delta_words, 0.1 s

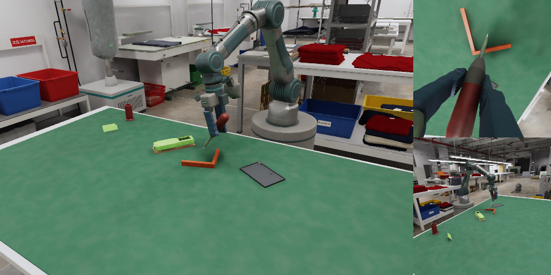R 45 435 987, 16 98 -10, 65 -3 76, 32. Base. Camera 588, -1 43 90, 100 2 0

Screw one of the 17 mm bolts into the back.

R left 53 up 7 away 21 tipnear 4 cw 7 tipright 4 close 12 B500500500
